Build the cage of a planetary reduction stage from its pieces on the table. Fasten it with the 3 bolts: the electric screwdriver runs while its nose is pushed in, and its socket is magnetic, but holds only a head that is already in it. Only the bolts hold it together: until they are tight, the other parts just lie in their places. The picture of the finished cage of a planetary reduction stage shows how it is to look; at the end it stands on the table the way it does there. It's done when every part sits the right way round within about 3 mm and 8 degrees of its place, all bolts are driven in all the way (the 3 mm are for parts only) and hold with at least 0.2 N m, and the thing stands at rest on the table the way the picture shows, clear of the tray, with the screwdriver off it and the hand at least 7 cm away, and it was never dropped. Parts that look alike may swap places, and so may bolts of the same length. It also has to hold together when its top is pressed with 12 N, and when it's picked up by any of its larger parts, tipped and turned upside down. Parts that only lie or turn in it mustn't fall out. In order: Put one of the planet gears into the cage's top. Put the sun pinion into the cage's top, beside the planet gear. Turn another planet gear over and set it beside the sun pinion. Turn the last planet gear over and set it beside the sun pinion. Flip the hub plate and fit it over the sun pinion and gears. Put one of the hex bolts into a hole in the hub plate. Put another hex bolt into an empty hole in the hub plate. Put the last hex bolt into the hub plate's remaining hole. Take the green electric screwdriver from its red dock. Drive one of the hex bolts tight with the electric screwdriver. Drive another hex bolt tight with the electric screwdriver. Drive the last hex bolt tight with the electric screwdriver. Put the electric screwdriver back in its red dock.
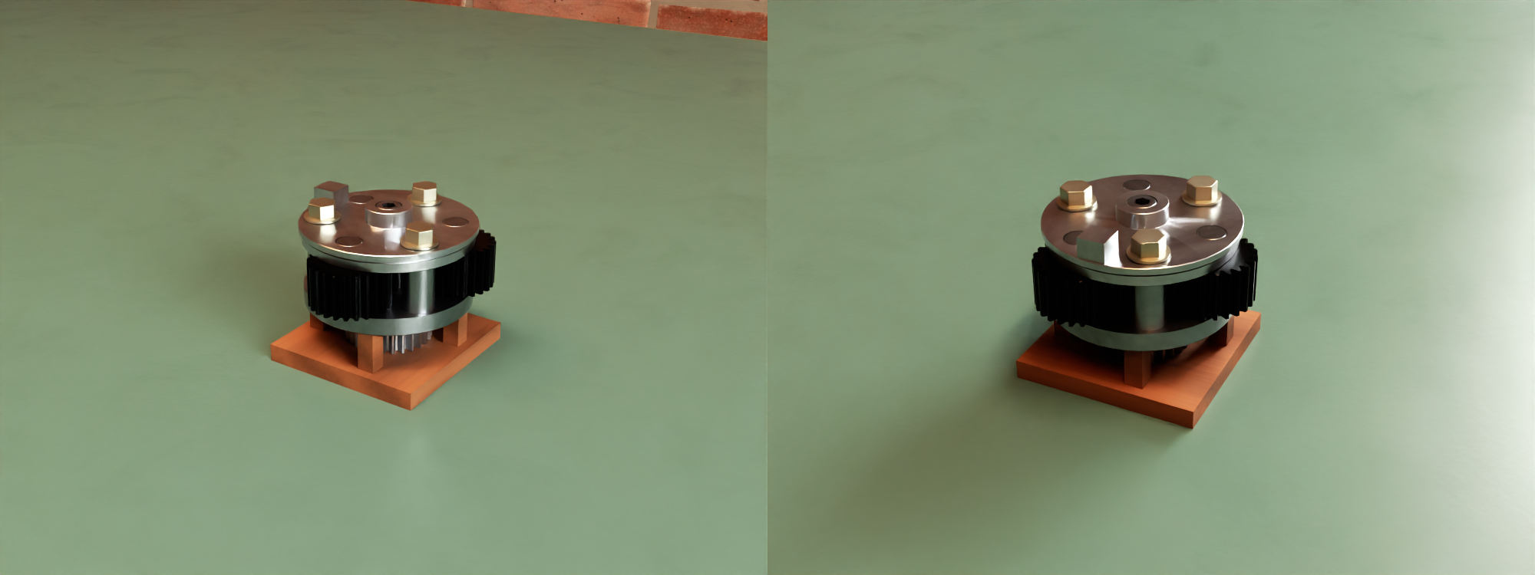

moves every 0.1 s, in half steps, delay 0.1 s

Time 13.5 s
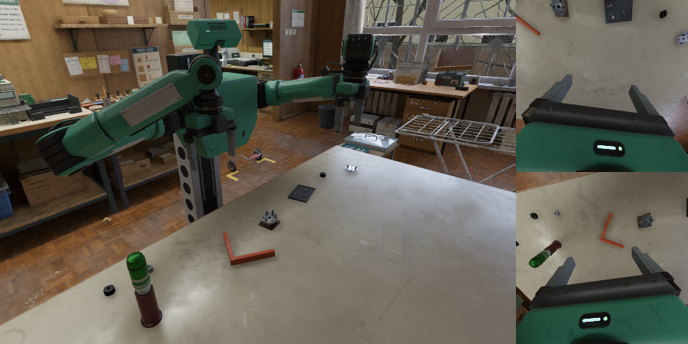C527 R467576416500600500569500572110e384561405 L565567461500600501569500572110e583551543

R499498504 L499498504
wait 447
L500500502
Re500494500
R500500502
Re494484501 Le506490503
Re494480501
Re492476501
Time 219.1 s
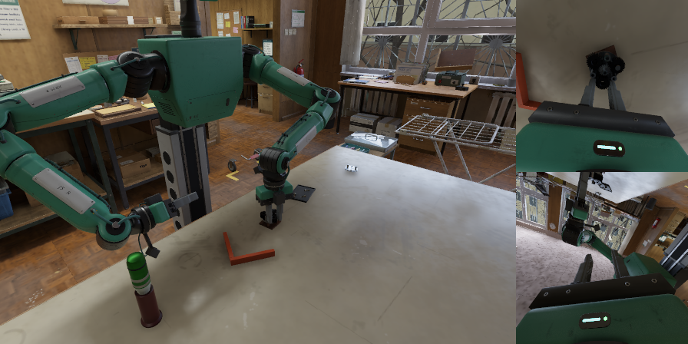C527 R449604423569501572437550560037e341546406 L508643444501600499592499538025e558564519

hold
hold
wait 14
L500500502500500500514
L502500502500500500506
L501498504
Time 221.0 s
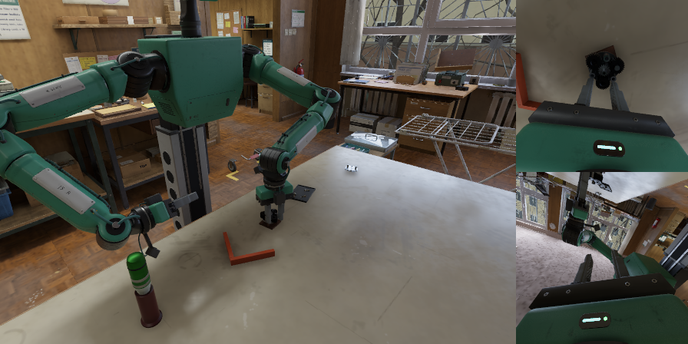C527 R449604423569501572437550560037e341546406 L508643445501600499592499538033e558564520

L499486504e504488497
L497472504
L498462502
L500462502
L502474502
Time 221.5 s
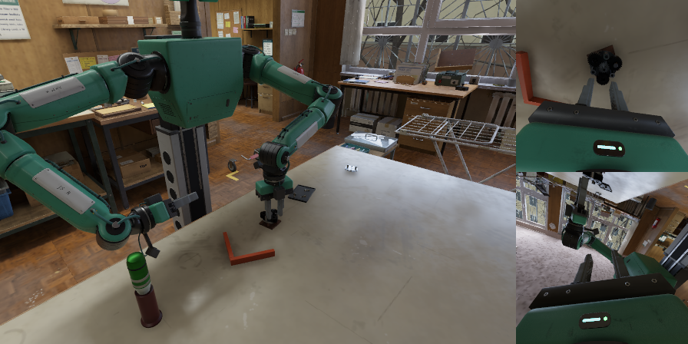C527 R449604423569501572437550560037e341546406 L508637445501600499592499538031e560560519

hold
hold
hold
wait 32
L500498502498500500540
L499498504498504500540
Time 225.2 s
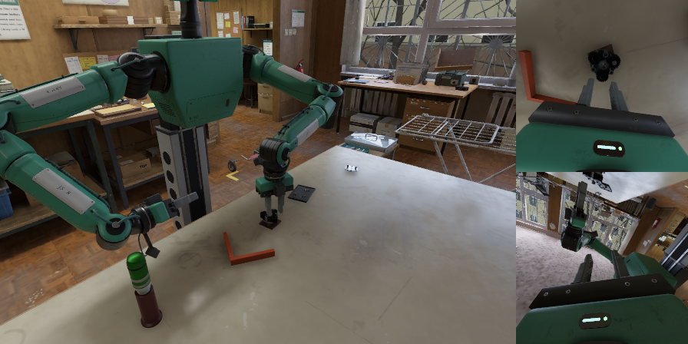C527 R449604423569501572437550560037e341546406 L508635445501600499592499538041e560559519

L497498504500510500537
L497498506500522500500
L495498507500534500500
L493498509500546500500
L490500511502554500500e499486494
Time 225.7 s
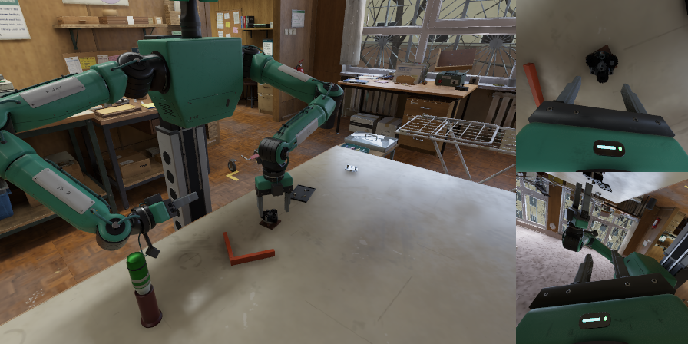C527 R449604423569501572437550560037e341546406 L507635446501600499599500515078e560558519

L490500511502558500500
L490500511500558500500
L490500513500558500500
L490498513500558500500
L490498511500554500500e499488494
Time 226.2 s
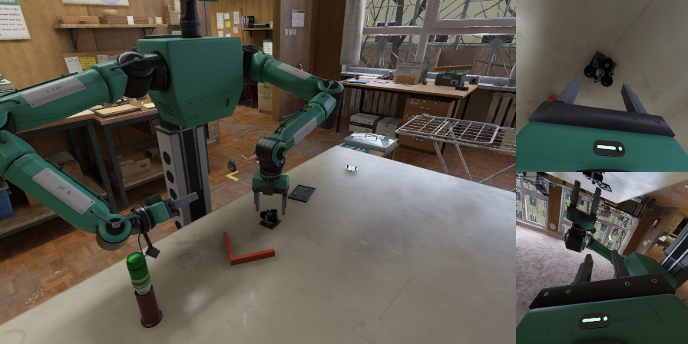C527 R449604423569501572437550560037e341546406 L504636448500600499593500463078e561556518

L493500509502546500500
L495500507502534500500
L497500506500522500500
L497498506500512500500
L499498504
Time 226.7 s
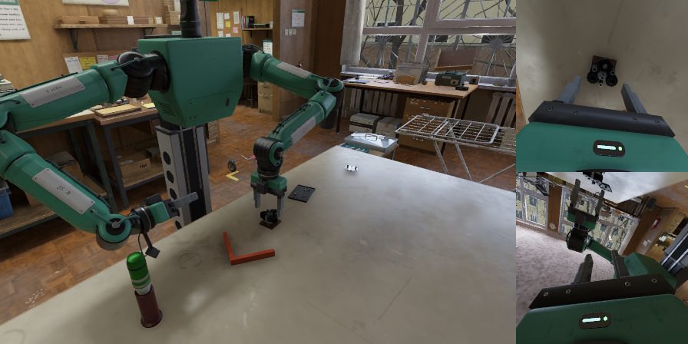C527 R449604423569501572437550560037e341546406 L503636449500600500579500439078e560554518

hold
hold
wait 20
L500502502
L500508502498500500500
L500516502
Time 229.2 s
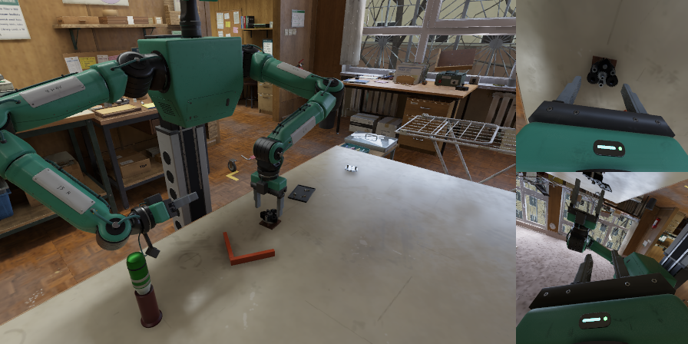C527 R449604423569501572437550560037e341546406 L503637449500600501579500439078e560554518

L501520504
L501520504
L499518504
L500514502
L500508502498500500500
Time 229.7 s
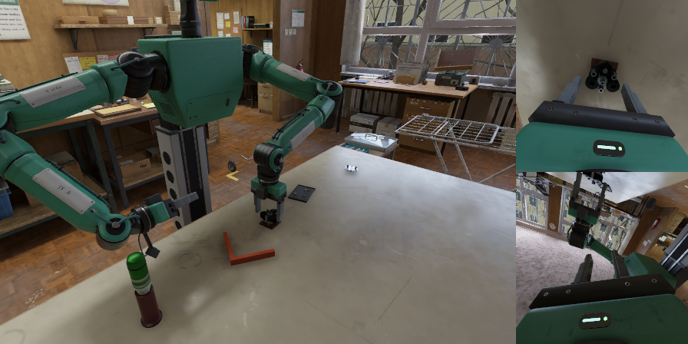C527 R449604423569501572437550560037e341546406 L503642450500600500579500439078e559558518

hold
hold
L500498502
L500498502500500500489
hold
hold
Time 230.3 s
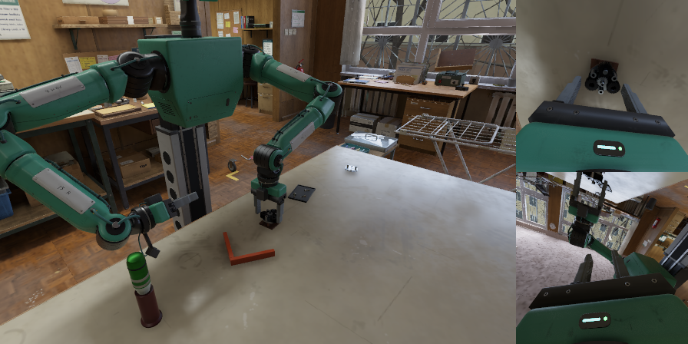C527 R449604423569501572437550560037e341546406 L503643449500600499579500439067e559558518

hold
L500498502500500500495
hold
L500498502500500500512
hold
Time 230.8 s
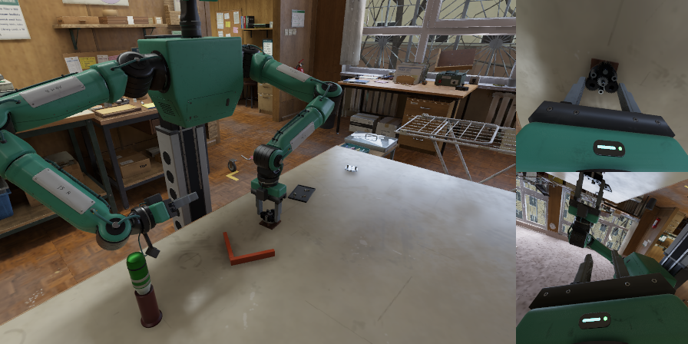C527 R449604423569501572437550560037e341546406 L503643449500600500579500439062e559558518

hold
hold
L500496502
L500490502
L500482502
L501474504e506482499
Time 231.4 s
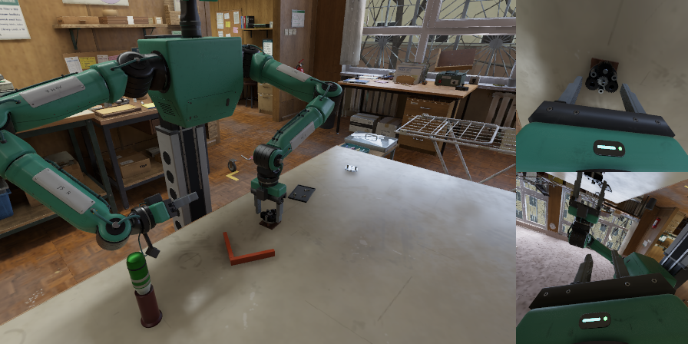C527 R449604423569501572437550560037e341546406 L503641449500600500579500439074e560557518

L501472504
L500476502
L500482502
L500490502
hold
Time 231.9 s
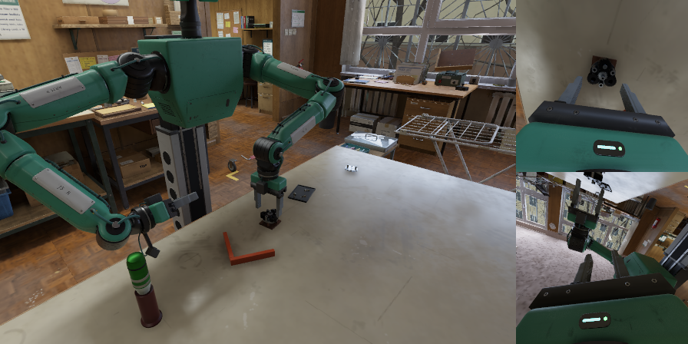C527 R449604423569501572437550560037e341546406 L503636449500600500579500439074e561554518

hold
hold
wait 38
L501494504
L505488507
L516484516
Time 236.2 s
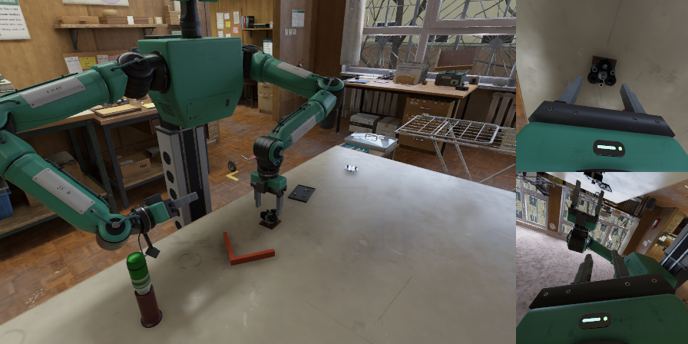C527 R449604423569501572437550560037e341546406 L503635450500600500579500439074e561553518

L529484528500500502503
L546486547500502502500
L564490563500502500497e548480567
L573492572500502500500
L573494572500502500500
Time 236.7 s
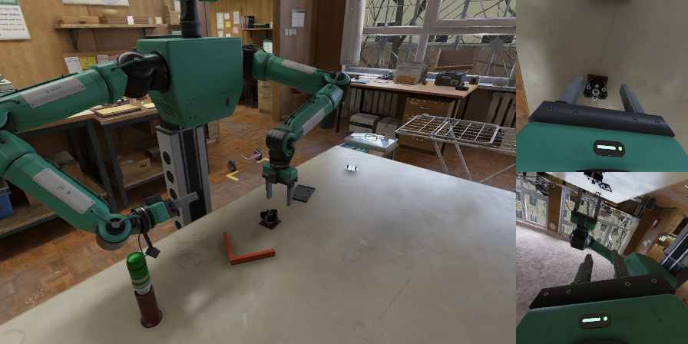C527 R449604423569501572437550560037e341546406 L514632460500600499579500438072e569550528

L574498577
L576498579500502500500e540482592
L576496577500504502500
L575496575
L574496577502502500500
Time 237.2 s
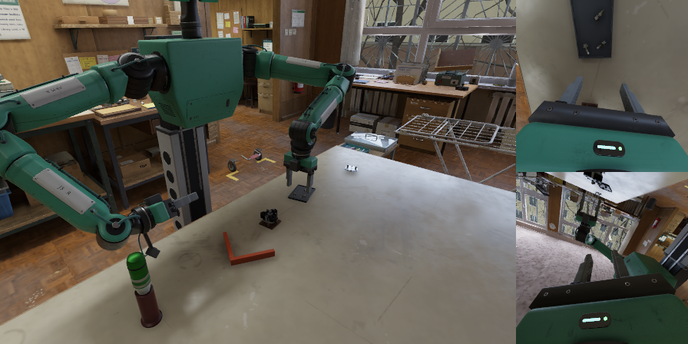C527 R449604423569501572437550560037e341546406 L536631481498600499577500436072e581545558

L576498581502502500500e516480595
L574500577
L573502572500502500500
L575500575
L578494577500502500500
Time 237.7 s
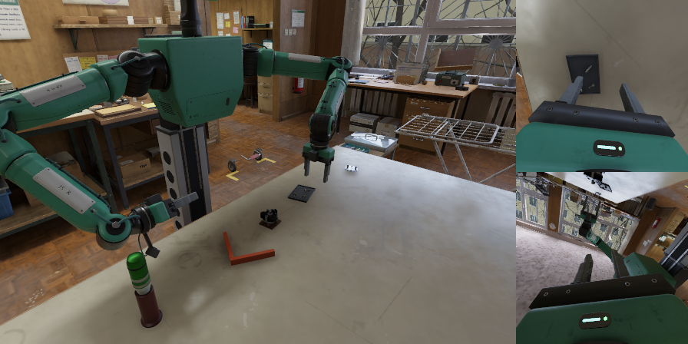C527 R449604423569501572437550560037e342545406 L553632499498600499576501435072e583542578

L580494579502504500500e494480588
L582498580
L577498573500502500500
L573496574
L571498576500502500500e481486566
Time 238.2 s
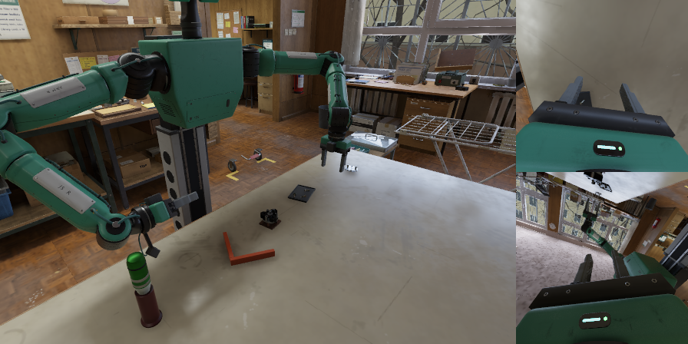C527 R449604423569501572437550560037e341546406 L574631519497600500574502433072e581538602

L574498579
L576498577502502500500
L573500574
L573498574500502500500
L571500574500502500500
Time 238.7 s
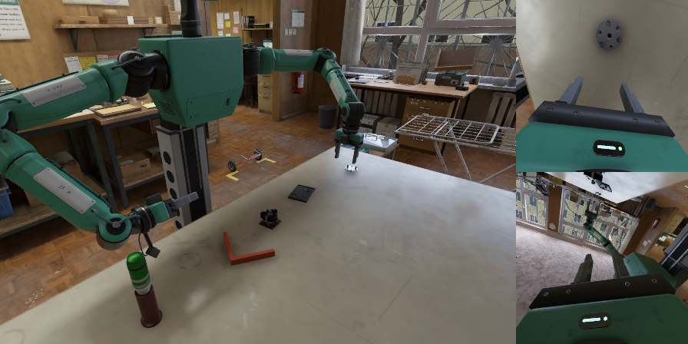C527 R449604423569501572437550560037e342546406 L594631541497600500573503432072e574535622

L559504558500502500500
L543508540500502500500
L521510521
L509510511
hold
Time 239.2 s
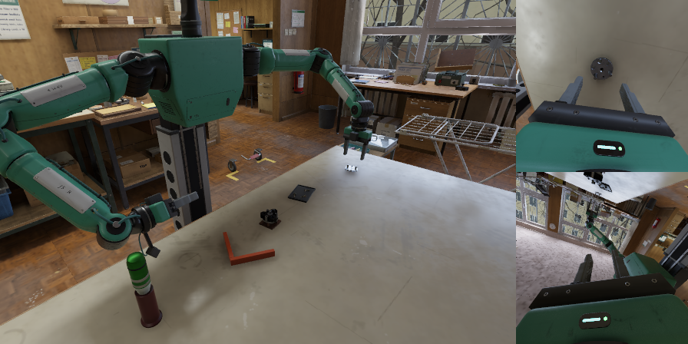C527 R449604423569501572437550560037e342546406 L604633550496600500572503431072e571536626

hold
hold
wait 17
L499502504500500500496
L499510504
L499522504
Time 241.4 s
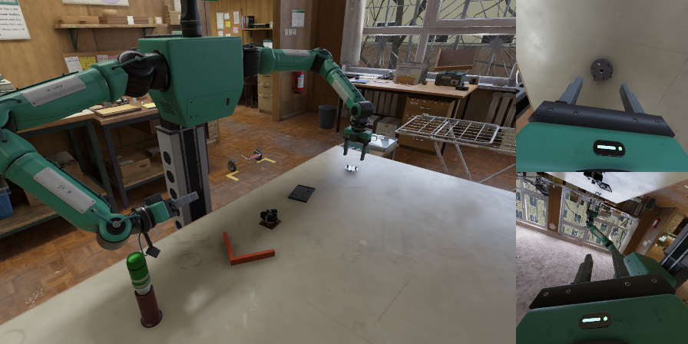C527 R449604423569501572437550560037e342546406 L604634550496600500572503431068e572536626

L499536506e509504481
Re502504498 L501544506
L501542504e511510479
L497536504502500500500
L500520500
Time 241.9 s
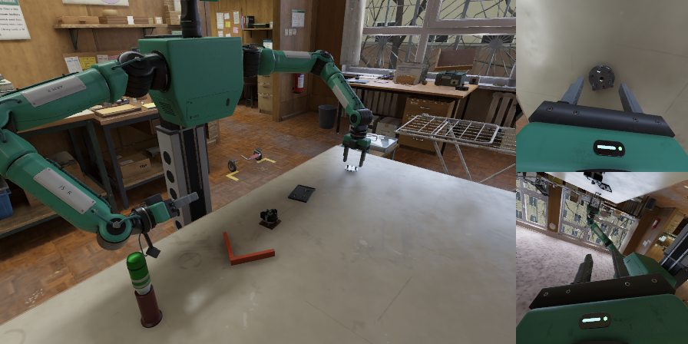C527 R449604423569501572437550559037e341546406 L605644551496600501572503431068e574538622

L496520501
L498518502
L498514502
L498510502
L500504502
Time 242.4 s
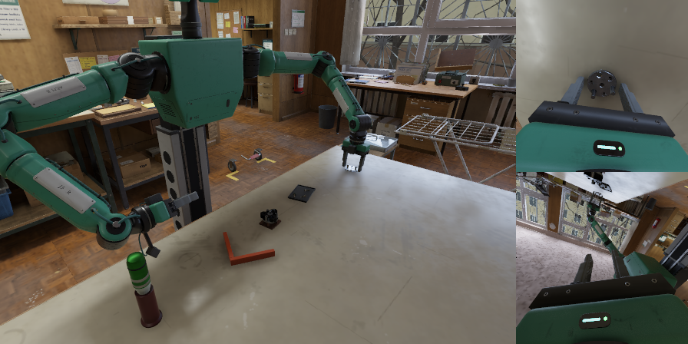C527 R449604423569501572437550560037e341546406 L604649551496600501572504431068e574540620

hold
hold
L498498500500500500460
L498498500500500500460
L498498502500500498460
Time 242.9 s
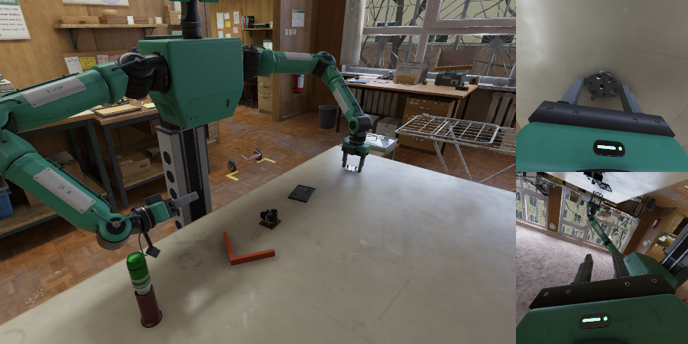C527 R449604423569501572437550560037e341546406 L604649551496600501572504431057e574540620

L500498502500500498490
L500498502500500500490
L498492502500500500490
L498482502
L498468500498500500500
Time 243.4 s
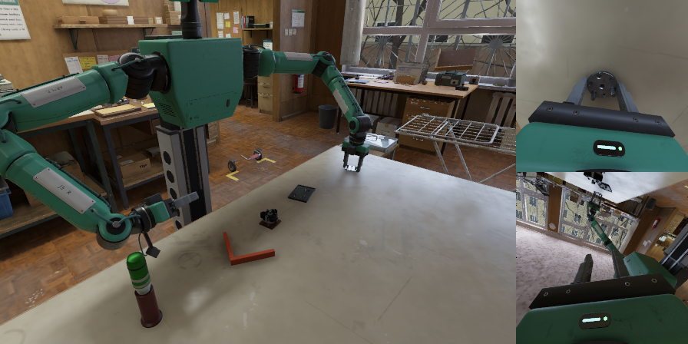C527 R449604423569501572437550560037e341546406 L604649552497600502572504431057e574539620

L498456500
L498460500
L500474500
L500486502
hold
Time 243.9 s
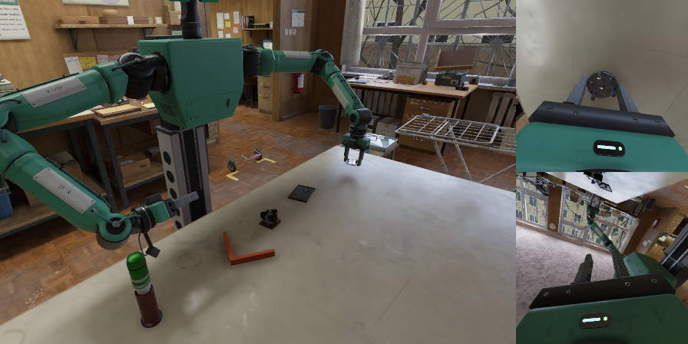C527 R449604423569501572437550560037e341546406 L604641551497600501572503431057e573537624

hold
hold
hold
hold
hold
hold
L498498500
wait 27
R498498502500500498489
R503498504497500496500 L498494502
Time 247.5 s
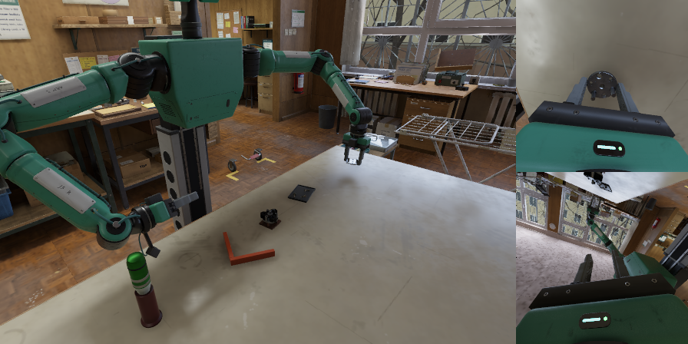C527 R449604423569501572437550560034e341546406 L604641551496600501572503431057e573537624

R511494510491500491500 L496488499500498502500
R526488520482500481500 L487476492497494506500
R538484529471500472500 L473464478492486513500
R553480537463500463500 L453456461487476520500
R563478543456500456500 L434450447484466530500e500490500
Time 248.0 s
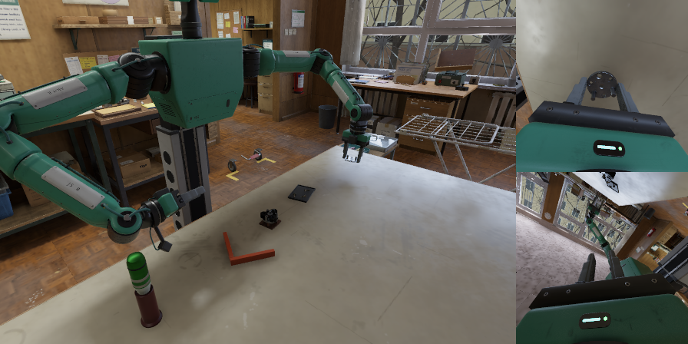C527 R457602429569501572449572548026e344549405 L599634547488599495578506438057e572536625

R567474543454500451500 L426446436481460536500
R565474541456500454500 L423446429479458538500
R565476541456500454500 L421448427479456539500
R567476545454500453500 L421448427480458544500
R568476548452500451500 L419446427484460546500
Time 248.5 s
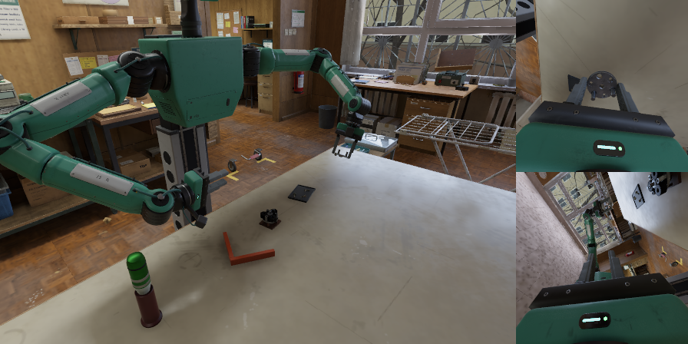C527 R473596438569500573483597516026e350554402 L582622530465590472591524465057e571535626

R567474545452500451500 L419444429487464549500e508502487
R567474543454502451500e548540490 L419442429489466551500
R567474545454502451500 L417438428491466553500
R567474545452500449500 L417438428493466556500
R565476545452500451500 L421442431493470556500
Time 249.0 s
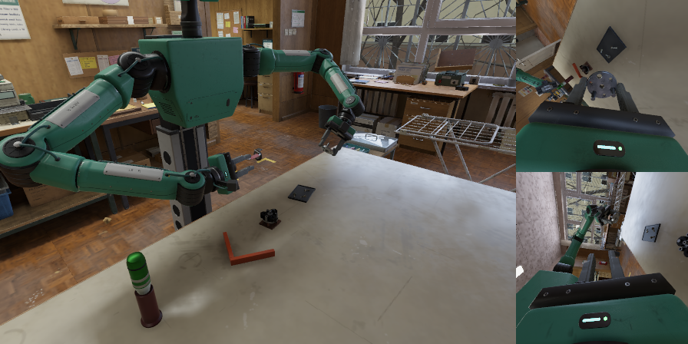C527 R493589452569500573532590470026e365567400 L559606510442562447576564491057e573537623

R565474543454502453500 L422440431494474558500
R561476540457502456500 L425440429496478558500
R561478540459500456500 L423438427496482560500e509550463
R561480539461500458500 L425440429498486560500e505570464
R557482538466500465500 L424444431498486560500e499584464
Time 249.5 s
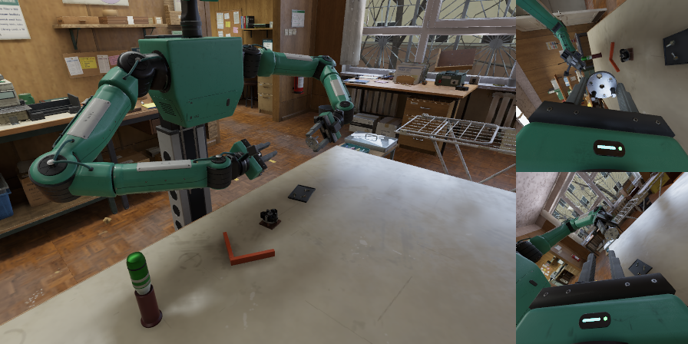C527 R508584461569499573560557444026e378575400 L542592493430530435540592499057e575543617

R546486536477502477500 L428448432498488556500
R531488528488502486500 L437454441498490544500
R515494520495500493500 L446468452498492532500
R507498509 L460480466500496518500e487556476
R501500504 L475492478499498508500
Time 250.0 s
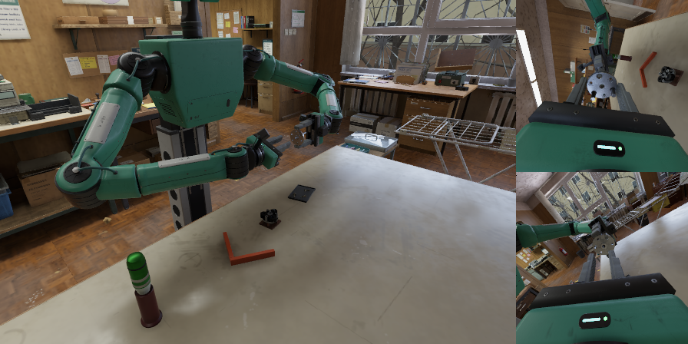C527 R518581469569499573568537437026e391580401 L526581477430500429501600500057e573566608

L489496490
L494498497
L496498499500500500500
hold
L498498502
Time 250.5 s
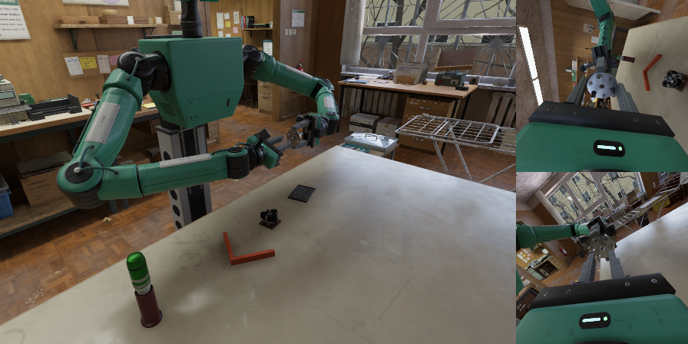C527 R518582469569499573568538437026e391580401 L525581475430500428500600500057e572568607

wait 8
R501498504
R507498509
R516498516500502502500
R521498521
R519496523
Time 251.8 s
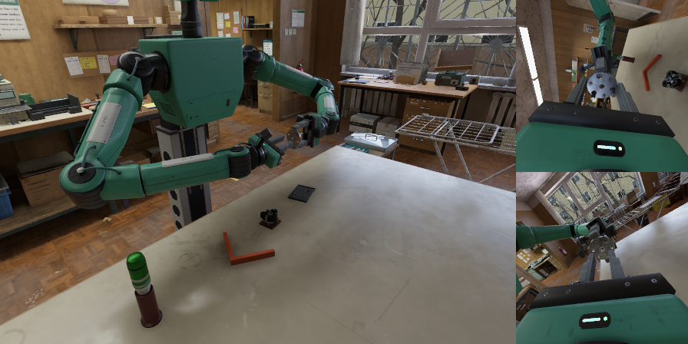C527 R520582471569500572567538436026e395580401 L524581475430500428500600500057e572568607

R515498520
R512498516502500500500
R510496513
R507496509
R503498506
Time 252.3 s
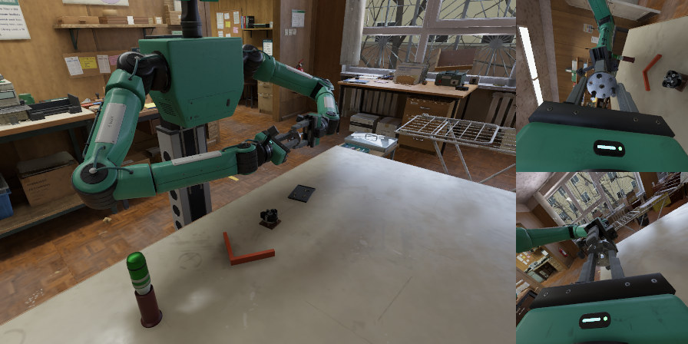C527 R525581475569499572567539436026e400581401 L525581475430500428500600500057e572568607

Re506494497
hold
R498498502
R498498502500500500474
hold
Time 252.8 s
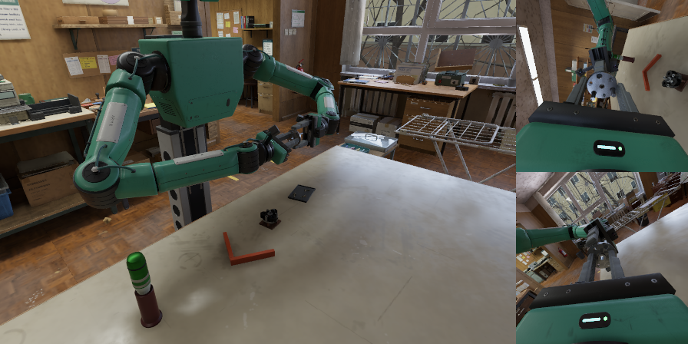C527 R525581476569499572567539436024e401580401 L525581475430500428500600500057e572568607

hold
hold
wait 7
L496498499500500500514
Le496510497
hold
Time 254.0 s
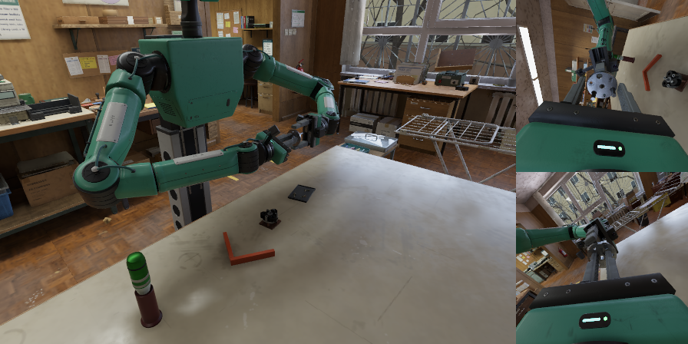C527 R525581476569499572567539436014e401580401 L524581475430500428500600500071e572568607

hold
L500498502
L501498504e496508503
L507498509
L516498518e490510517
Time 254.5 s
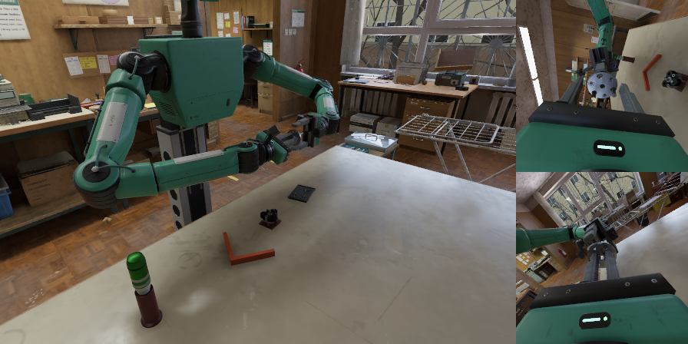C527 R525581476569499572567539436014e401580401 L525581476430500428500600500071e571570608

L525498526e486510526
L526500530e484512528
L525500528e484512526
L517500522
L510498513e490508511
